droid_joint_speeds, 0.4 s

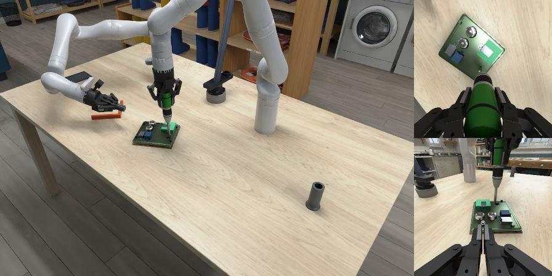R joints -37 84 -58 79 -3 76 117, 462 -159 103, -48 83 -27, 87 50 0, 2. L joints 17 26 -29 101 14 57 59, 392 68 190, 0 -1 -100, -94 35 0, 40. Camera 1103 897 831, -60 -52 -61, -66 75 0

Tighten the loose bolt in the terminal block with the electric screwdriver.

[0.00, 0.00, 0.00, 0.00, 0.00, 0.00, 0.00, 1.00, 0.00, 0.01, 0.00, 0.00, 0.00, -0.01, 0.00, 0.65]
